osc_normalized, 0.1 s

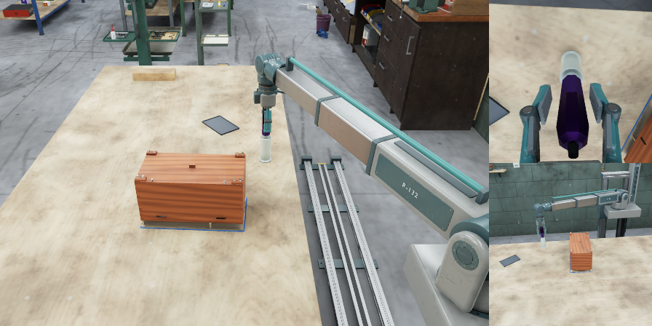R 431 -804 149, 0 0 -100, -6 100 0, 50. Base. Camera 537 599 899, -2 -84 -55, -100 2 0

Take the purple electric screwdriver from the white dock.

[0.000, 0.000, 0.000, 0.000, 0.000, 0.000, -0.05, 0.000, 0.000, 0.000]
